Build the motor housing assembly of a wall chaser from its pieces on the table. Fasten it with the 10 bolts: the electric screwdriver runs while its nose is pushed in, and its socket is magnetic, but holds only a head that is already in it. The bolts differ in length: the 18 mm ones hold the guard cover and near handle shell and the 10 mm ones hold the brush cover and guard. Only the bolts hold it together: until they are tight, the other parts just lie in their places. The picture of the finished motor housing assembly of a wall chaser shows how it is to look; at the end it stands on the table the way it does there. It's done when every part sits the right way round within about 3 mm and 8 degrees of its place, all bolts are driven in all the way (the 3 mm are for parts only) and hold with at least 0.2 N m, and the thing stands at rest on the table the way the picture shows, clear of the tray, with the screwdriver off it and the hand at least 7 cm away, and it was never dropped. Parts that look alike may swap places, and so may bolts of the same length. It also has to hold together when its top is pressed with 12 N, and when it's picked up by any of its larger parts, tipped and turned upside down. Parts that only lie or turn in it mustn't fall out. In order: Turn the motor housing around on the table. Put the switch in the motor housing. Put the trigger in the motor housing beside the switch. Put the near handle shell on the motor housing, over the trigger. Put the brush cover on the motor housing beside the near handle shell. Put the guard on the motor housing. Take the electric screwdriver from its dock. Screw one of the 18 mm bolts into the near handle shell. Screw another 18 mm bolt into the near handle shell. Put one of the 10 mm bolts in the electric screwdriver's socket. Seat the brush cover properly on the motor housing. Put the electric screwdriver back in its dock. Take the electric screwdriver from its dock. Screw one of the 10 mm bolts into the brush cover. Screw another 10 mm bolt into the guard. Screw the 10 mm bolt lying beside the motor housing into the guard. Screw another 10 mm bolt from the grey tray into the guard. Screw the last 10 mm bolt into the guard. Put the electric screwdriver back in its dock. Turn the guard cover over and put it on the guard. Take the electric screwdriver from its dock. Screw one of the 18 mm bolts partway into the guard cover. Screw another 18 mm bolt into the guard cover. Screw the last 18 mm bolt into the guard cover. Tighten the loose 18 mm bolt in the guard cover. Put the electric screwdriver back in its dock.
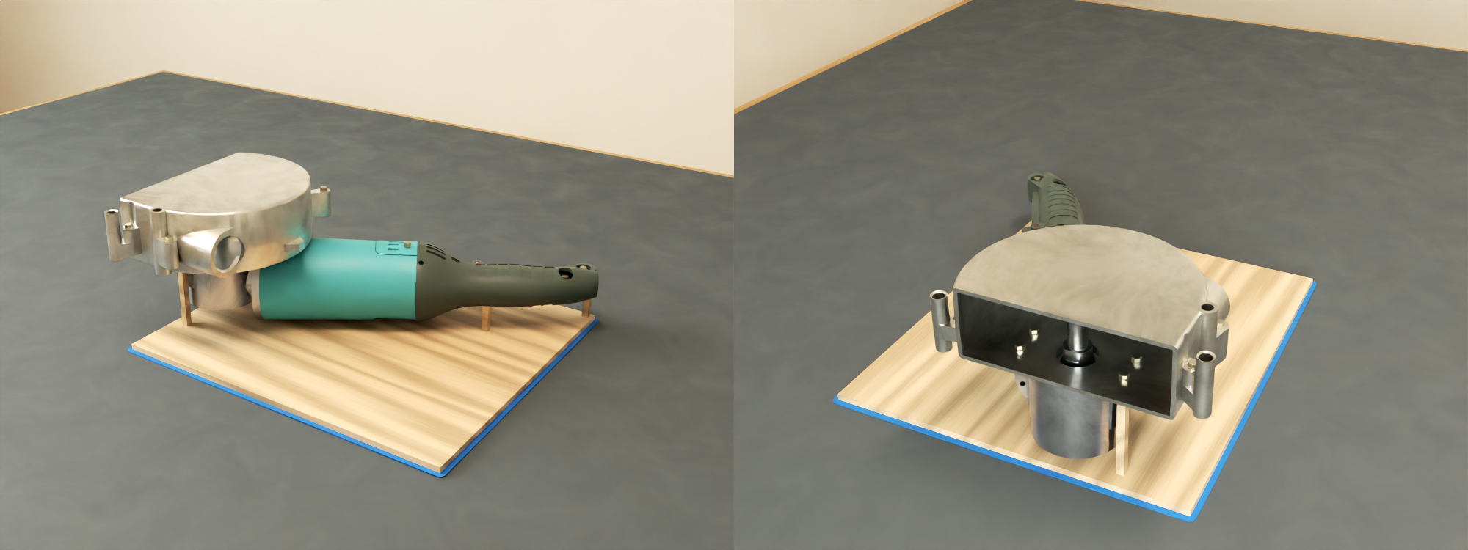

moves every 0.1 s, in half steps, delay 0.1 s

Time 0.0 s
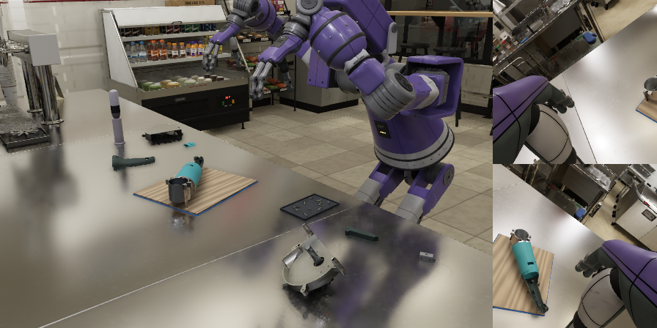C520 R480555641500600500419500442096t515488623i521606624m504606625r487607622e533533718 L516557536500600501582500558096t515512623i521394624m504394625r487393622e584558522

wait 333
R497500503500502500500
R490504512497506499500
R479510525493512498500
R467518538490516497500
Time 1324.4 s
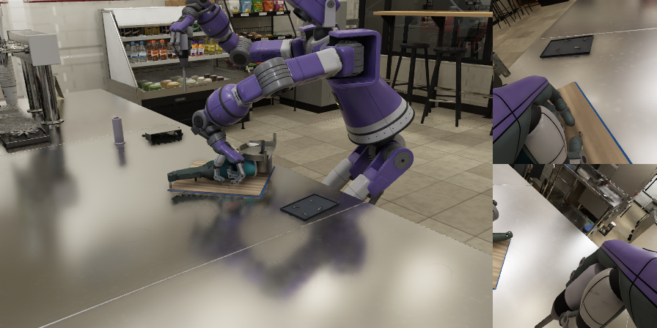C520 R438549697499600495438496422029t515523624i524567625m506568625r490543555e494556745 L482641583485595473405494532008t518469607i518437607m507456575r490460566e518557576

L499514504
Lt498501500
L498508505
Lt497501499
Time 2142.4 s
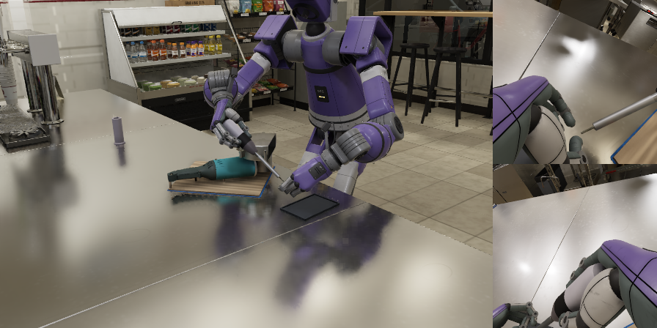C520 R494594564567561458432528432029t515522624i523566625m506567626r490543555e480589671 L525626548445560558560480577007t517469607i518437608m506457574r490460566e608603600

R503396514498490505500 L525472487493502494500
R512404532493474511500e468450501 L520462497486504490500
R516424550490458519500 L516454509481508488500
R521452558486448524500 L511450517478508487500
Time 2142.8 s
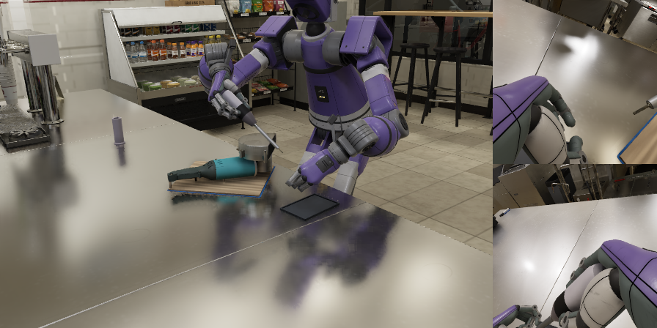C520 R495574568568563463438524425029t515522624i523566625m506567626r490543555e474578669 L530620545449565556560481577007t517469607i518437608m506457574r490460566e611600597

R527474562484444527500 L512452521477508485500e519490493
R528488564484444527500 L511454524479508484500
R527490567484442525500 L510454522479508484500
R527492567486442524500 L512454521478508487500
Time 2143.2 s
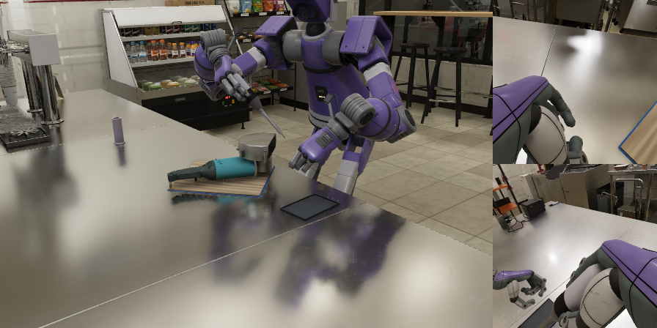C520 R500567582565574482469504405029t515522624i523566625m506567626r490543555e468576674 L533610549460579547563487576007t517469607i518437608m506457574r490460566e616597596

R529492568486442526500t504531490 L512454521478510487500
R531492567486442526500 L510456522479510484500
R533490567484442527500 L510456522479508484500
R530490566484442527500e487484511 L510456522479508484500
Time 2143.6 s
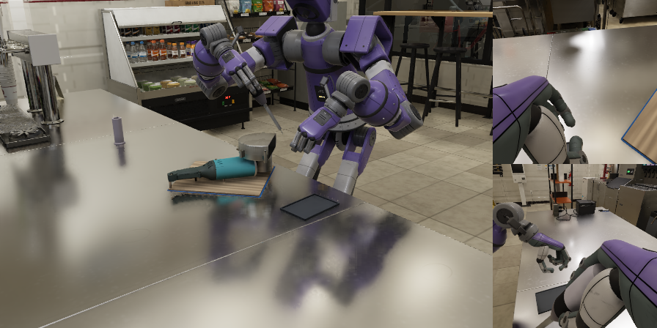C520 R507566600550586501518490402029t515522624i523566625m506567626r490543555e465576678 L536599554474591533568493573007t517469607i518437608m506457574r490460566e619591592

R529490566486442526500 L510456522479508484500
R530490570486442526500 L508454523477508485500
R532490569486442526500t503531490 L508454523478508487500
R532490569486442526500 L510456522480508486500
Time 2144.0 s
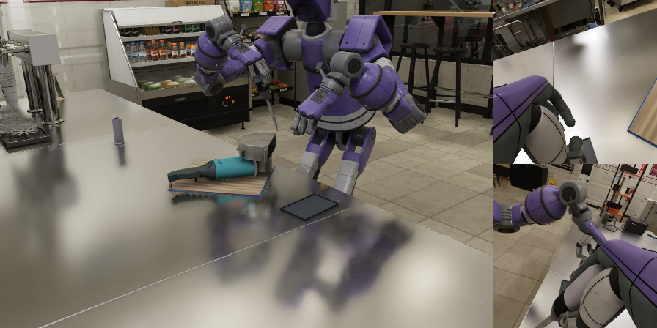C520 R513564615529595507560487421029t516522624i523566625m506567626r490543555e463572679 L538590558486597518571497570007t517469607i518437608m506457574r490460566e619586588

R531492567486444524500 L509462520483508487500
R529498562486448524500e492480501 L507468519485506488500
R526506552489456521500e484476510 L506472515488506490500
R514516531495476510500 L506478511489504493500
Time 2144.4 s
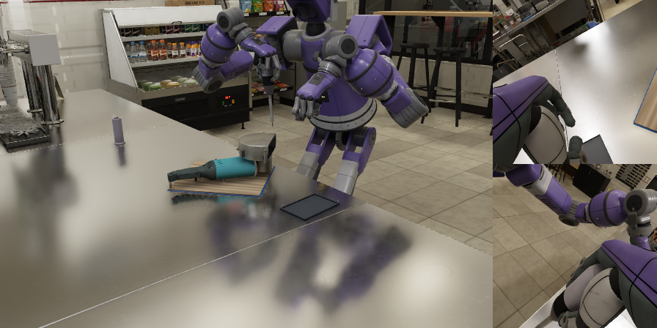C520 R518564629508600503587495451029t516522624i523566625m506567626r490543555e462568679 L541582562496600505574499567007t517469607i518437608m506457574r490460566e618581585

R504520511 L505484507492504495500e503480490
R500516500502498499500t502531490
R502508499 L500498500
R501502497
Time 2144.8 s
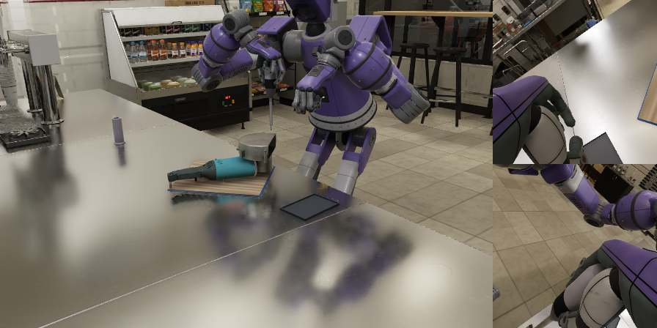C520 R519567632505600503591497458029t516522624i523566625m506567626r490543555e461570681 L542580563500600500576500565007t517469607i518437608m506457574r490460566e618579584

R499500498
hold
hold
hold
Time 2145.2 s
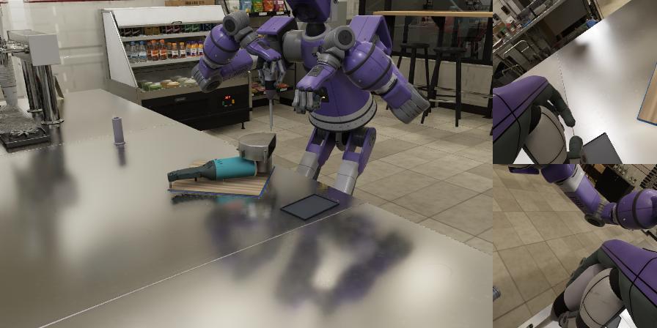C520 R519568631505600503591497458029t515522624i523566625m506567626r490543555e462570681 L542580563500600501576500565007t517469607i518437608m506457574r490460566e618578584

hold
hold
hold
hold
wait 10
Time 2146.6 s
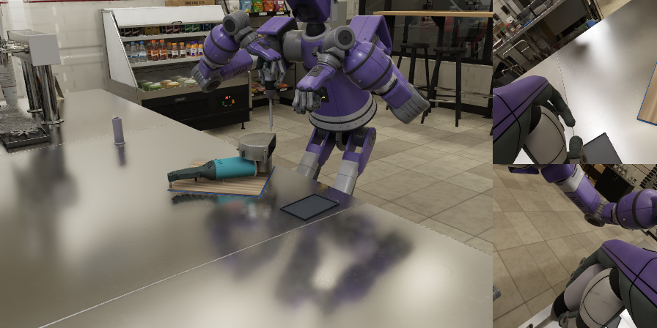C520 R519568631505600503591497458029t515522624i523566625m506567626r490543555e462570681 L542580563500600501576500565007t517469607i518437608m506457574r490460566e618579584

Rt502530490
hold
hold
hold
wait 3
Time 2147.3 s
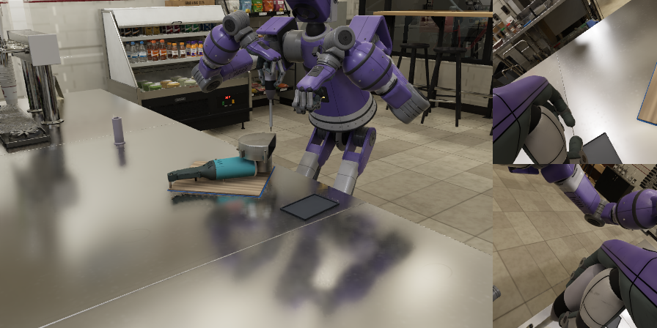C520 R519568631505600503591497458029t515522624i523566625m506567626r490543555e462570681 L542580563500600501576500565007t517469607i518437608m506457574r490460566e618579584

hold
hold
hold
hold
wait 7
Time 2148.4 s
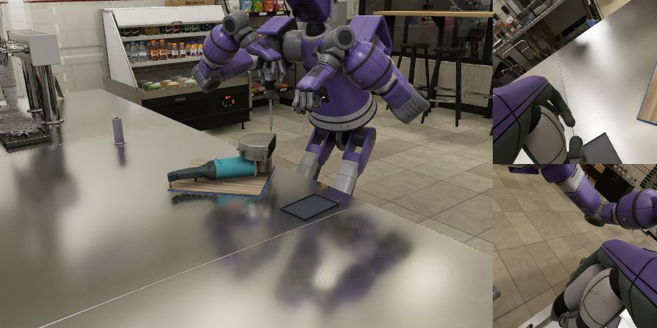C520 R519568631505600503591497458029t515522624i523566625m506567626r490543555e462570681 L542580563500600501576500565007t517469607i518437608m506457574r490460566e618579584

hold
Rt502530490
hold
hold
hold
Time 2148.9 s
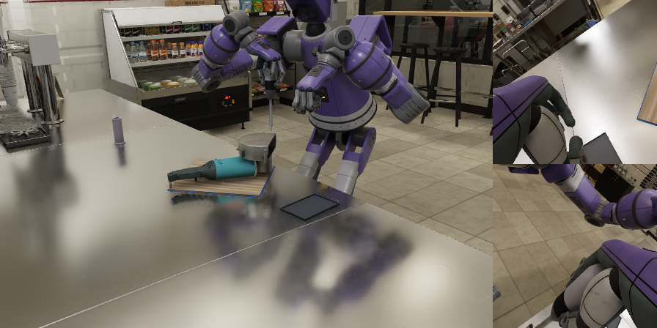C520 R519568631505600503591497458029t515522624i523566625m506567626r490543555e462570681 L542580563500600501576500565007t517469607i518437608m506457574r490460566e618579584

hold
hold
hold
hold
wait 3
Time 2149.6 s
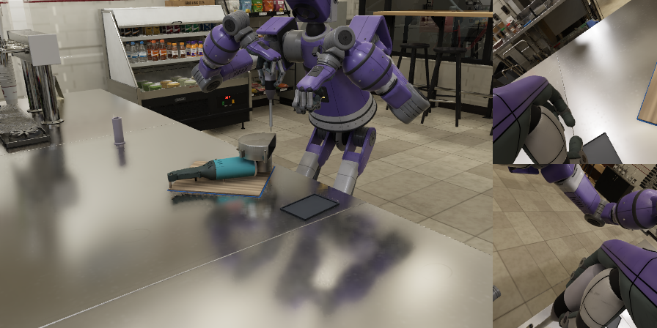C520 R519568631505600503591497458029t515522624i523566625m506567626r490543555e462570681 L542580563500600501576500565007t517469607i518437608m506457574r490460566e618579584

hold
hold
hold
hold
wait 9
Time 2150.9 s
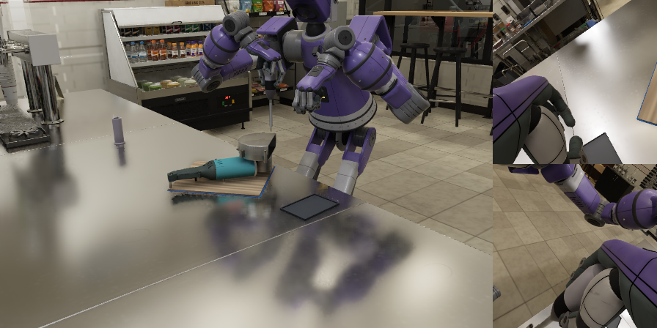C520 R519568631505600503591497458029t515522624i523566625m506567626r490543555e462570681 L542580563500600501576500565007t517469607i518437608m506457574r490460566e618579584

hold
hold
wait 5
Ri498484494
hold
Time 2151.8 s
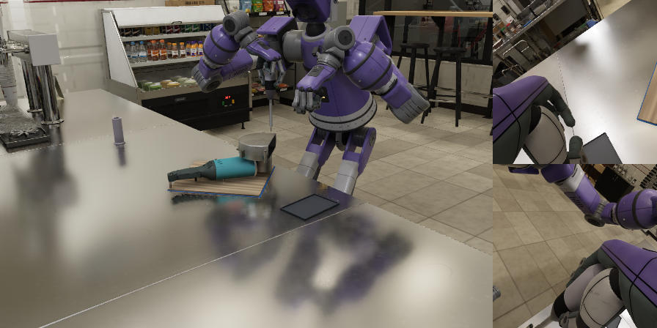C520 R519568631505600503591497458029t515522624i523566625m506567626r490543555e462570681 L542580563500600501576500565007t517469607i518437608m506457574r490460566e618579584

hold
hold
hold
hold
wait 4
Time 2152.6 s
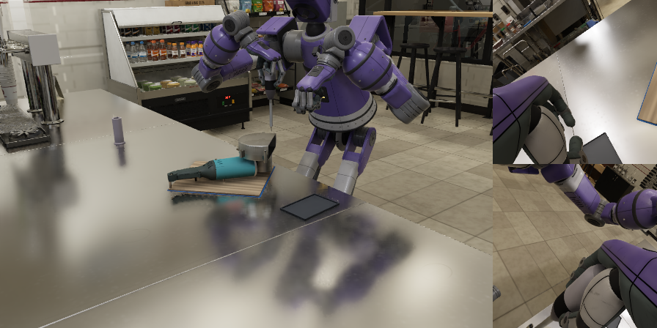C520 R519568631505600503591497458029t515522624i523566625m506567626r490543555e462570681 L542580563500600501576500565007t517469607i518437608m506457574r490460566e618579584

hold
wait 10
Rt503531491
hold
Rt504531490
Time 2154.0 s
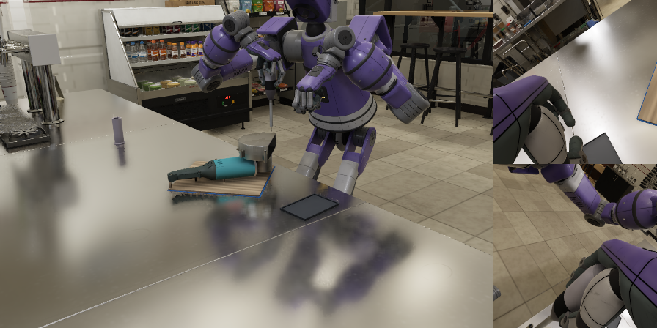C520 R519568631505600503591497458029t515522624i523565625m506567626r490543555e462570681 L542580563500600501576500565007t517469607i518437608m506457574r490460566e618579584

hold
hold
Rt503531490
hold
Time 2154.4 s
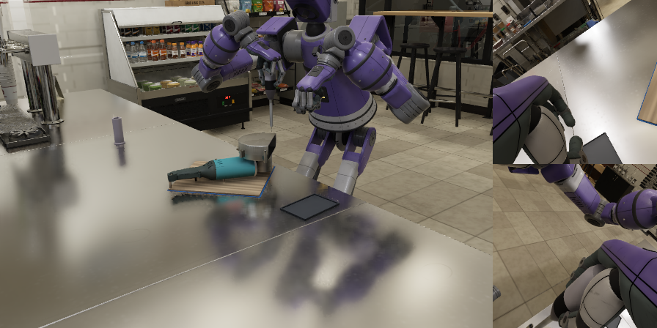C520 R519568631505600503591497458029t515522625i523566625m506567626r490543555e462570681 L542580563500600501576500565007t517469607i518437608m506457574r490460566e618579584

hold
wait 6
R500500500
R502504499
R501508497
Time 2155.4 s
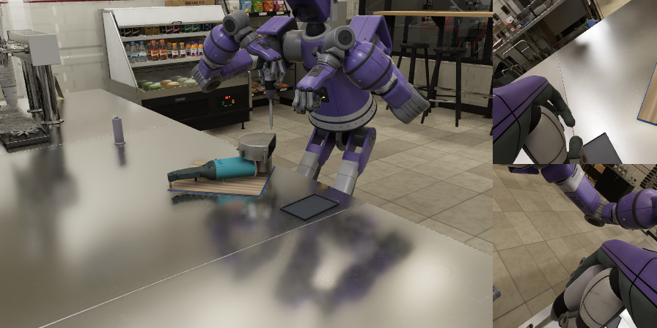C520 R519568631505600503591497458029t515522625i523566625m506567626r490543555e462570681 L542580563500600501576500565007t517469607i518437608m506457574r490460566e618579584

R501510497
R502510499
R500510500i498485495
R500510500m499486495
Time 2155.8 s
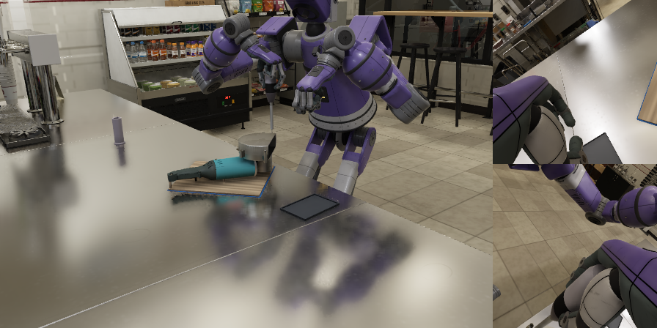C520 R519571631505600503591497458029t515522625i523566625m506567626r490543555e462572682 L542580563500600501576500565007t517469607i518437608m506457574r490460566e618579584

R502508499
R502508499
hold
Rm500486494
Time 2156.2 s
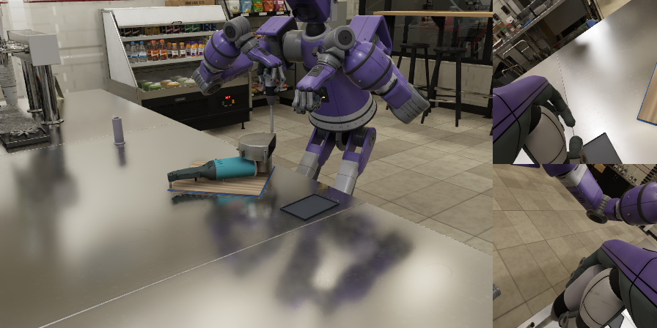C520 R520573631505600503591497458029t515522625i524566625m506566626r490543555e462573682 L542580563500600501576500565007t517469607i518437608m506457574r490460566e618579584

hold
hold
R500498500
hold
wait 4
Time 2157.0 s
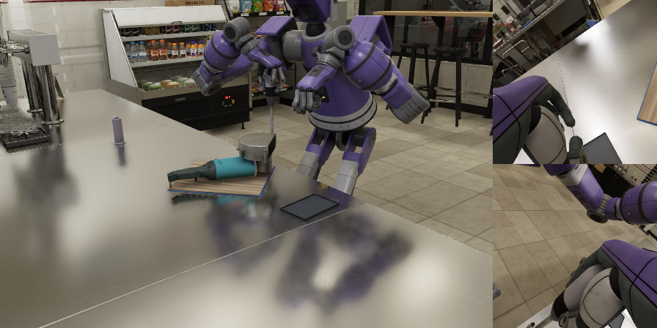C520 R520573631505600503591497458029t515522625i524566625m506566626r490543555e462573682 L542580563500600501576500565007t517469607i518437608m506457574r490460566e618579584

hold
hold
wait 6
R498500501
hold
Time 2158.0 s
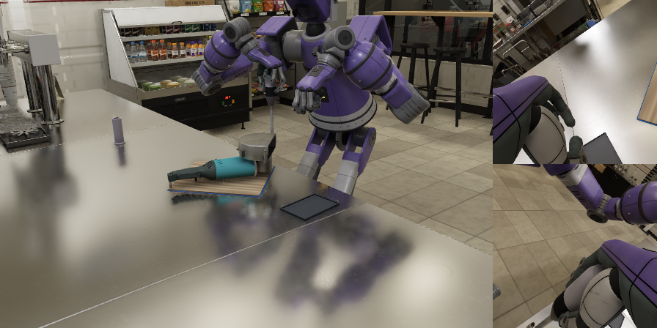C520 R519573631505600503591497458029t515522625i524566625m506566626r490543555e462574682 L542580563500600501576500565007t517469607i518437608m506457574r490460566e618579584

R500500500
R502500499
R502502499
hold
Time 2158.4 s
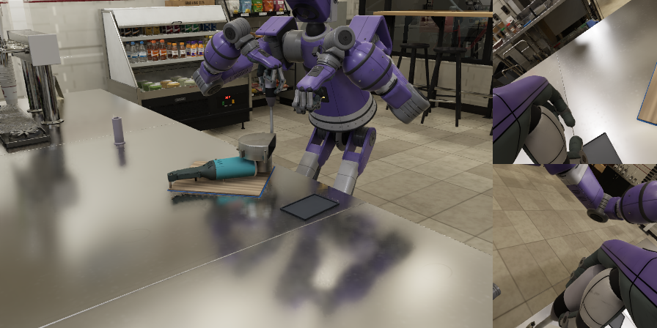C520 R520574631505600503591497458029t515522625i524566625m506566626r490543555e462574682 L542580563500600501576500565007t517469607i518437608m506457574r490460566e618579584

hold
R501498502
R500500500
hold
R500498500
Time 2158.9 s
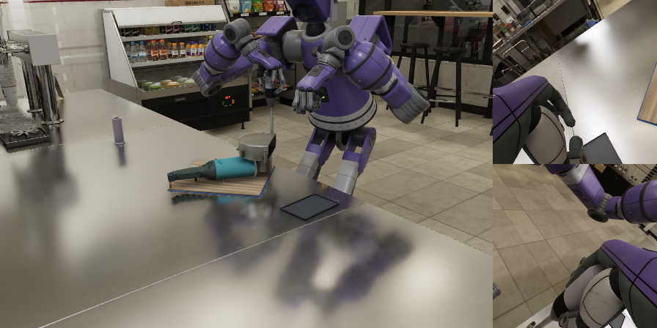C520 R520575631505600503591497458029t515522625i524566625m506566626r490543555e462574683 L542580563500600501576500565007t517469607i518437608m506457574r490460566e618579584

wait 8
Rt502531490
hold
hold
hold
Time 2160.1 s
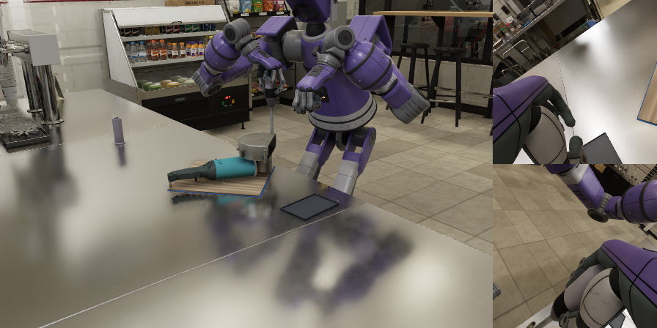C520 R520574631505600503591497458029t515522625i524566625m506566626r490543555e462574683 L542580563500600501576500565007t517469607i518437608m506457574r490460566e618579584

hold
Rt503531490
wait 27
R500500500
R500502500
R500504500
R500504500
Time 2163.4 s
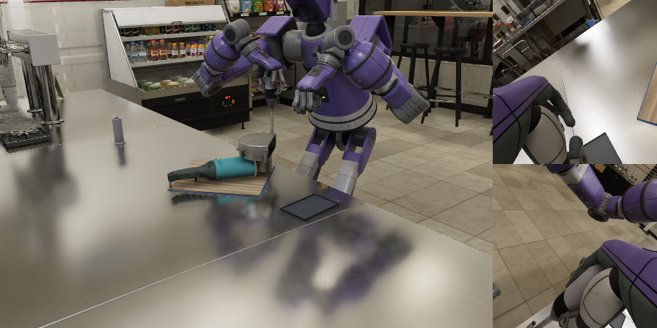C520 R520575631505600503591497458029t515522625i524566625m506566626r490543555e462575683 L542580563500600501576500565007t517469607i518437608m506457574r490460566e618579584

R500502500
R500502500
R500502500
hold
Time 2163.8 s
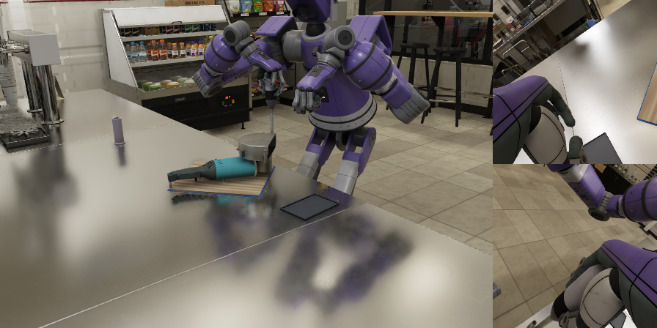C520 R520576631505600503591497458029t515522625i524566625m506566626r490543555e462575683 L542580563500600501576500565007t517469607i518437608m506457574r490460566e618579584

R498500501
hold
hold
R501498502
hold
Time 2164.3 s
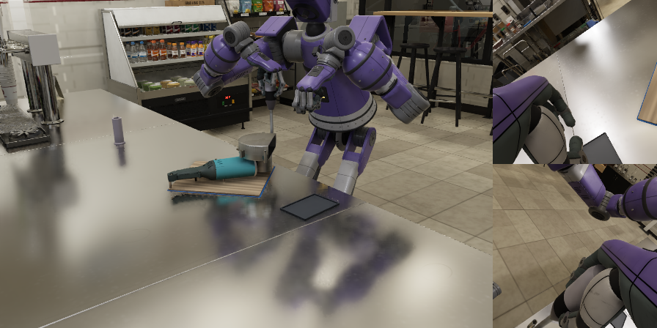C520 R519577631505600503591497458029t515522625i524566625m506566626r490543555e462576684 L542580563500600501576500565007t517469607i518437608m506457574r490460566e618579584

R500498500
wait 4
R500502500
R500508500
R500510500
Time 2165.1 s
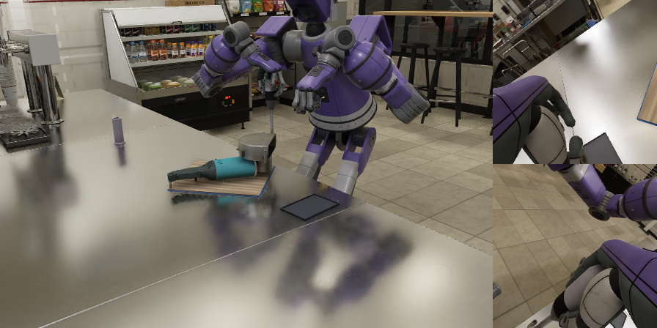C520 R519577631505600503591496458029t515522625i524565625m506566626r490543555e462576684 L542580563500600501576500565007t517469607i518437608m506457574r490460566e618579584

R500510500m500486495
hold
hold
R498508501
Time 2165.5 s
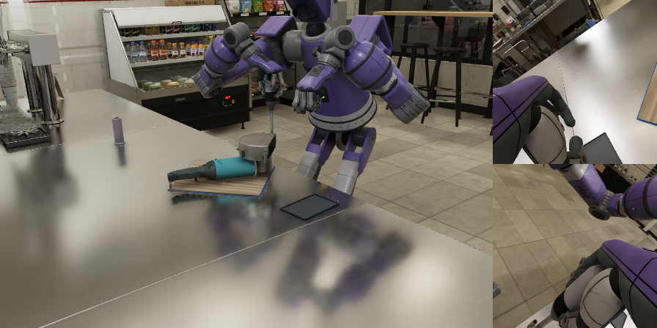C520 R519578631505600503591496458029t515522624i524565625m507566626r490543555e462576684 L542580563500600501576500565007t517469607i518437608m506457574r490460566e618579584

hold
R501508502
R501508502
Rt504531490
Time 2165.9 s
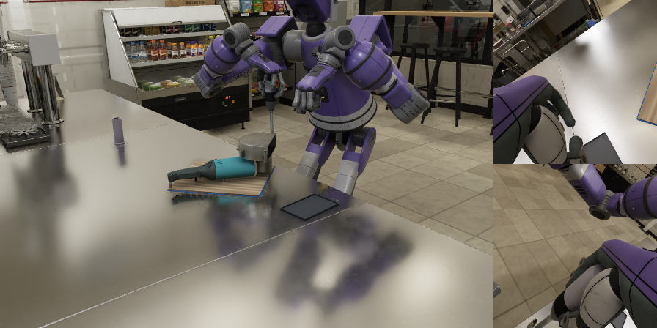C520 R520578631505600503591496458029t515522624i524565625m507567626r490543555e462576684 L542580563500600501576500565007t517469607i518437608m506457574r490460566e618579584

R500510500
hold
hold
hold
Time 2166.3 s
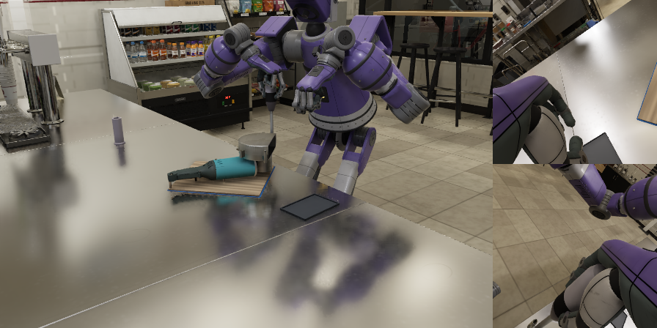C520 R520578631505600502591496458029t515522625i524566625m507566626r490543555e462577684 L542579563500600501576500565007t517469607i518437608m506457574r490460566e618579584

hold
R498510501500502500500
hold
hold
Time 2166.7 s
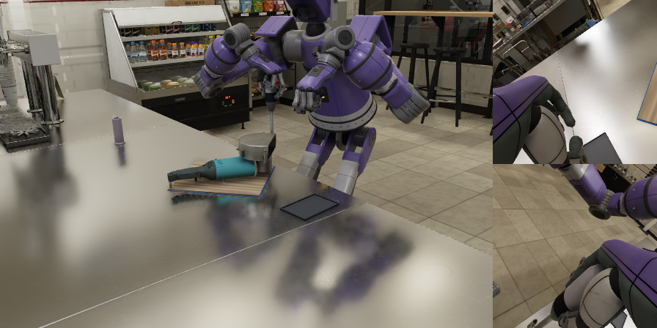C520 R519578631505600502590496458029t515522624i524566625m507566626r490543555e462577685 L542579563500600501576500565007t517469607i518437608m506457574r490460566e618579584

hold
hold
hold
R501510502
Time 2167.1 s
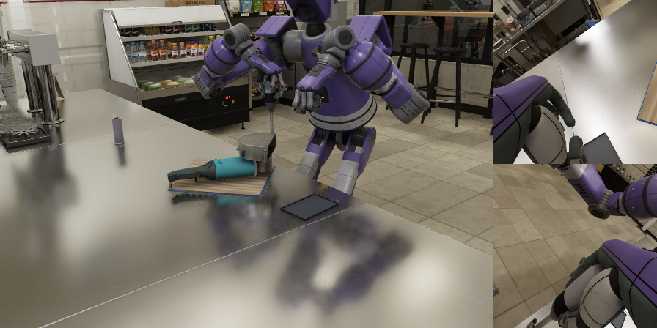C520 R519578631505600502590496457029t516522624i524566625m507566626r490543555e462577685 L542579563500600501576500565007t517469607i518437608m506457574r490460566e618579584

hold
hold
Rt503531490
hold
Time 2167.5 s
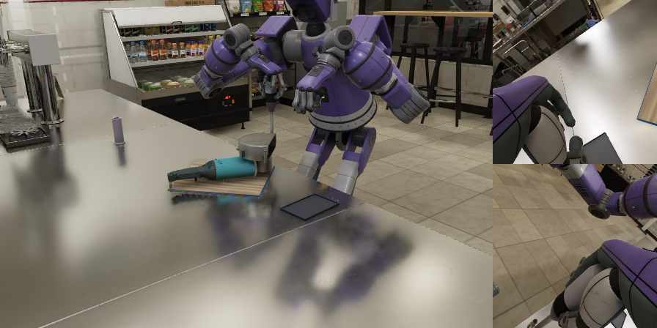C520 R520579631505600502590496457029t516522624i524566625m507566626r490543555e462577685 L542579563500600501576500565007t517469607i518437608m506457574r490460566e618579584

hold
hold
hold
hold
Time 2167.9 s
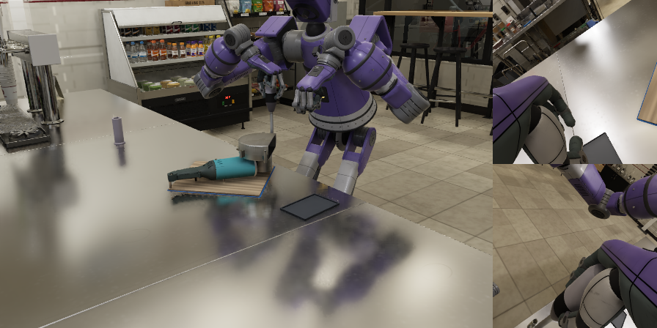C520 R520579631505600502590496457029t515522624i524566625m507566626r490543555e462577685 L542579563500600501576500565007t517469607i518437608m506457574r490460566e618579584

hold
hold
R498510501
hold
